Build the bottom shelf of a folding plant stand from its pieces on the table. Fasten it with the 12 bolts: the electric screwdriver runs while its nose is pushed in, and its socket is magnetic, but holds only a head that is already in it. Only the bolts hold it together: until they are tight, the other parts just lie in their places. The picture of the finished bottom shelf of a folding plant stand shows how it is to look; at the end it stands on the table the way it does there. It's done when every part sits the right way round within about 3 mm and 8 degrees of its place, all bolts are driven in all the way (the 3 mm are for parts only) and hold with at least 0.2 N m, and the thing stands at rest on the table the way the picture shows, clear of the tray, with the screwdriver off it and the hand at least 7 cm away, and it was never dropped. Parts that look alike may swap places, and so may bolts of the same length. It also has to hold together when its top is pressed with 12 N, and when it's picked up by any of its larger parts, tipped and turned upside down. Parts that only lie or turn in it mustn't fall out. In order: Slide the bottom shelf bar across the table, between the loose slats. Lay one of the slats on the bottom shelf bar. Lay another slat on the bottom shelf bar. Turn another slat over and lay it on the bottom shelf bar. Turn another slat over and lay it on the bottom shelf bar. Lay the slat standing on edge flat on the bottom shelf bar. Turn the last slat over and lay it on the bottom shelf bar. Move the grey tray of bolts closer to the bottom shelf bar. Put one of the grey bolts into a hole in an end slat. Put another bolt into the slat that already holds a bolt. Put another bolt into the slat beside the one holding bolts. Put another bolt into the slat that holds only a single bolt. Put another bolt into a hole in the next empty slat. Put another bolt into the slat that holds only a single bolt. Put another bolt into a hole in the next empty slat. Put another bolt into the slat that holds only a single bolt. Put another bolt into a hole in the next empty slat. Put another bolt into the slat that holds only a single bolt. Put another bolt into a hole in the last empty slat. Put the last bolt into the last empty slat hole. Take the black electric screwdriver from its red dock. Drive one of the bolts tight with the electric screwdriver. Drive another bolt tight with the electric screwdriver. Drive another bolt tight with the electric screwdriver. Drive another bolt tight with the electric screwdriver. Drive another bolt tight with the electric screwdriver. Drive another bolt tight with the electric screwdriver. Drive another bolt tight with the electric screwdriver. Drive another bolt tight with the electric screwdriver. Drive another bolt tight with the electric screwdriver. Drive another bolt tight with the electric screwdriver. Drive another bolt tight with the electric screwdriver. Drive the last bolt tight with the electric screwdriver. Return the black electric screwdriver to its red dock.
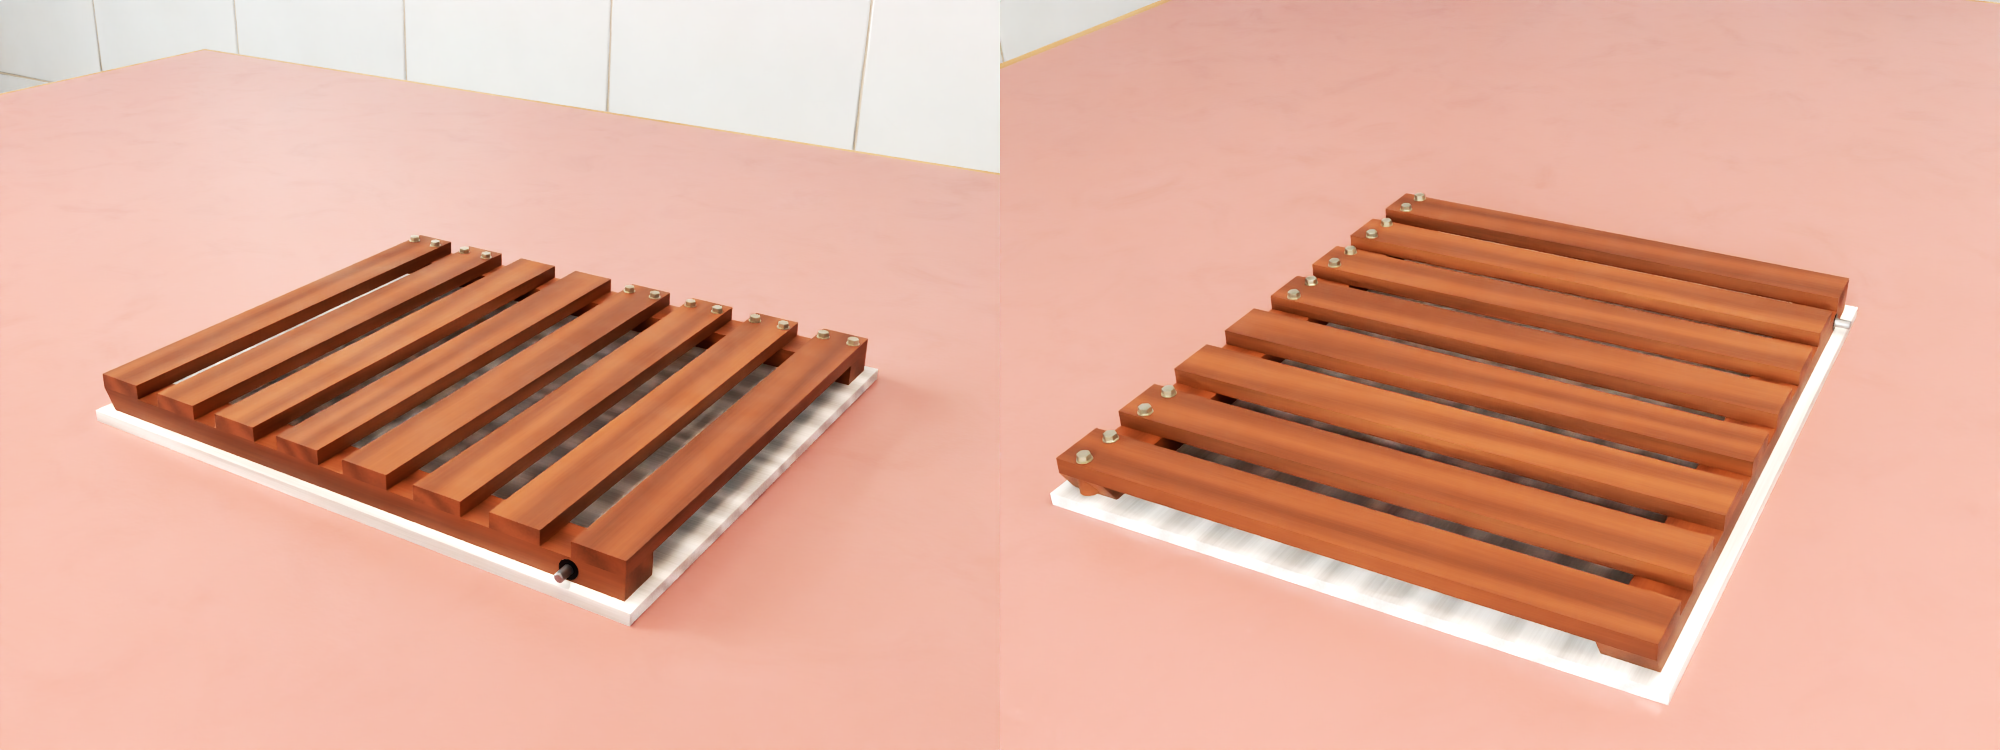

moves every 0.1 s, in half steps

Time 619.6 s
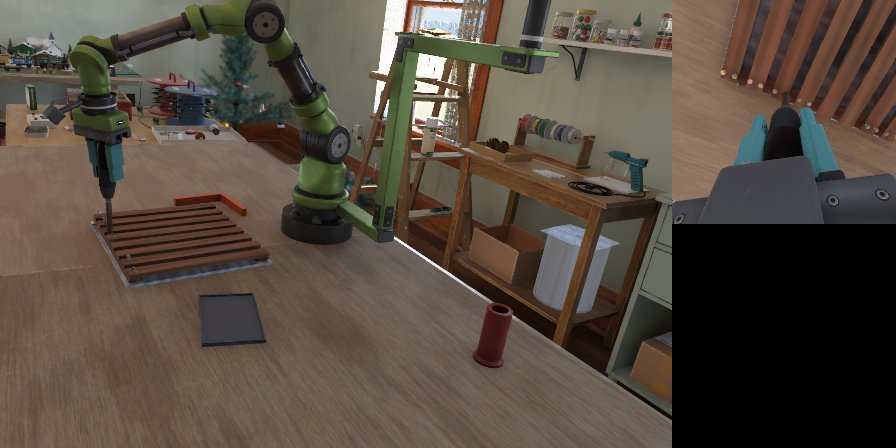C521 R395581506505599510591500458031e465500515

R500502500501496499500
R499496499501494499500
R500492500
R500488500501498501500
R498482504500502500500
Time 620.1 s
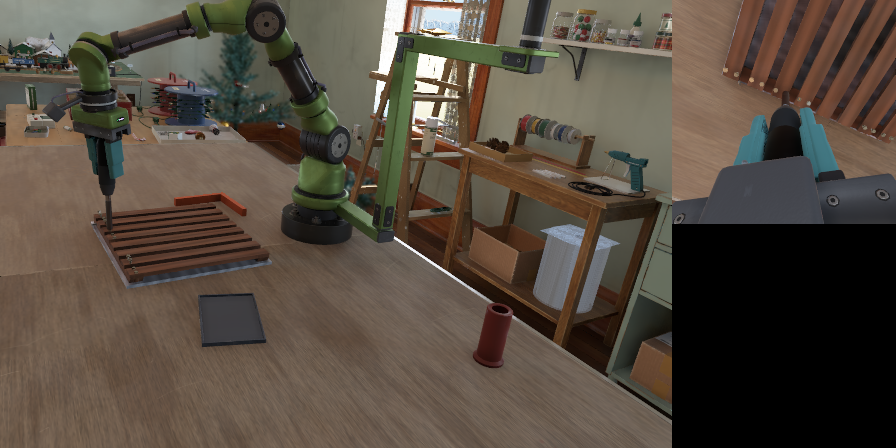C521 R395579506504599511592500461031e465500515

R497482508500506500500
R494488511
R491494514
R491500514
R492502510
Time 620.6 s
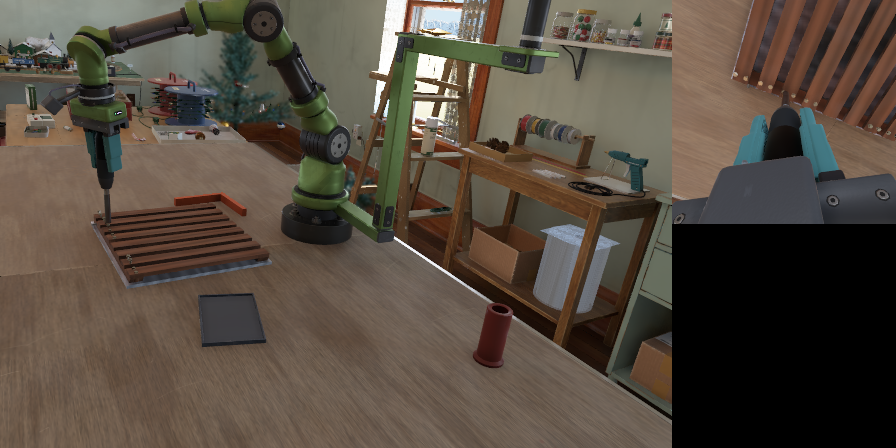C521 R393578509505599511591500458031e464500516

hold
hold
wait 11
R501498501
hold
hold
